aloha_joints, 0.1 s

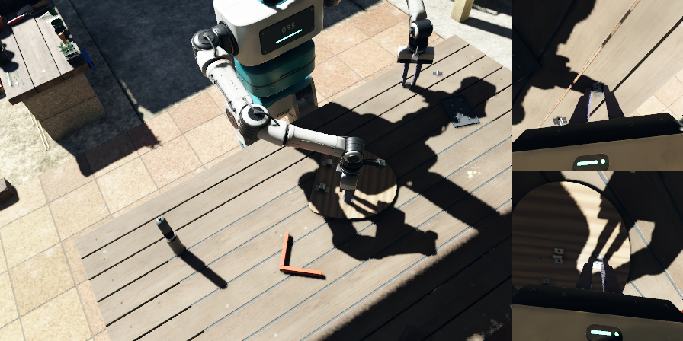R joints 78 7 -100 56 -93 73 9, 552 -50 27, 0 0 -100, 66 -75 0, 19. L joints 63 99 -99 115 -103 56 -23, 261 486 17, 0 0 -100, -67 -74 0, 29. Torso joints 373. Base. Camera 1113 -584 1287, -54 21 -81, 51 85 -12
[1.100, 1.727, -1.733, 2.007, -1.791, 0.978, -0.393, 0.23, 1.367, 0.123, -1.754, 0.976, -1.628, 1.282, 0.155, 0.15, 0.373, 0.000, 0.000, 0.000]

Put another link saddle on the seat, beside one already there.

[1.095, 1.722, -1.736, 2.002, -1.796, 0.970, -0.390, 0.23, 1.367, 0.123, -1.754, 0.975, -1.628, 1.282, 0.154, 0.00, 0.373, 0.000, 0.000, 0.000]
